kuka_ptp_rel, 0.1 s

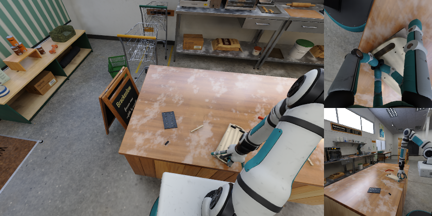R joints 29 41 131 0 8 0, 369 -172 20, 0 0 -100, 88 -48 0, 9, tips 0 -13 133, 100 -32 140, 7 10 133, -8 10 133, -89 -29 145. Torso joints 720. Base. Camera 17 197 900, 61 9 -78, 15 -99 0

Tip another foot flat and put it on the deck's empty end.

GRIP(0.0)
